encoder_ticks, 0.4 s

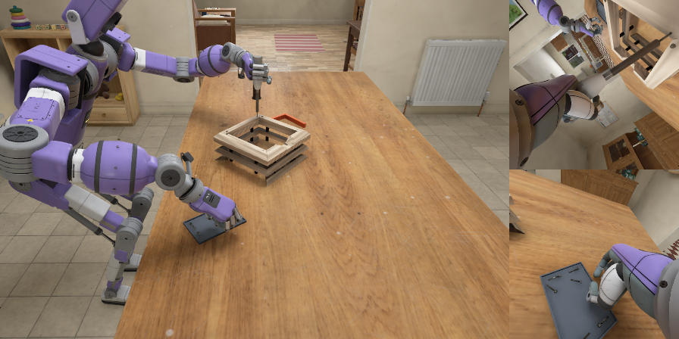R joints 102 83 -83 96 76 -39 42, 538 -427 26, 4 26 -96, 96 -29 -4, 3, tips 17 34 107, 18 60 107, 6 44 74, -10 40 66. L joints 94 34 -45 91 93 -33 -117, 700 38 272, 95 -32 -6, 32 94 5, 0, tips 34 -65 102, 20 -37 69, 5 -36 68, -9 -32 64. Torso joints 306. Base. Camera 604 -1086 638, 2 83 -56, 100 -2 1
3211,2992,1102,3143,2909,1600,2523,3,17,34,107,18,60,107,6,44,74,-10,40,66,3121,2439,1537,3078,3104,1676,718,0,34,-65,102,20,-37,69,5,-36,68,-9,-32,64,306,0,0,2048

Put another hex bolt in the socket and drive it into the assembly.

3211,2992,1102,3143,2909,1601,2523,3,18,34,106,18,60,107,6,44,74,-10,40,66,3110,2438,1538,3076,3106,1679,708,0,34,-67,101,21,-45,58,6,-46,58,-10,-43,51,306,0,0,2048
